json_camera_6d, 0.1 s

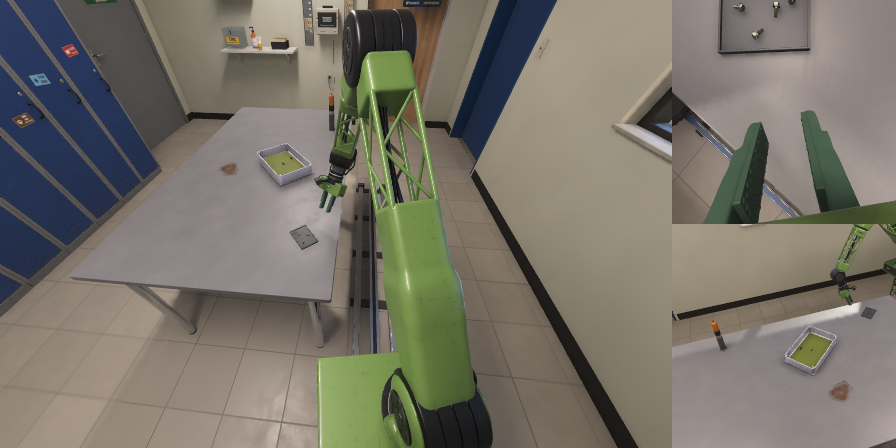R -51 -60 1004, -32 87 38, -74 -48 48, 30. Base. Head -4 46. Camera 745, 0 -69 -72
{"arm": {"position": [-0.051, -0.060, 1.004], "rotation": [-0.596, 0.129, -0.793, -0.737, -0.481, 0.476], "gripper": 0.030}, "base": [0.000, 0.000, 0.000], "head": [-0.069, 0.803]}

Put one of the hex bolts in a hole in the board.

{"arm": {"position": [-0.059, -0.047, 0.998], "rotation": [-0.647, -0.005, -0.762, -0.632, -0.556, 0.540], "gripper": 0.030}, "base": [0.000, 0.000, 0.000], "head": [-0.070, 0.802]}
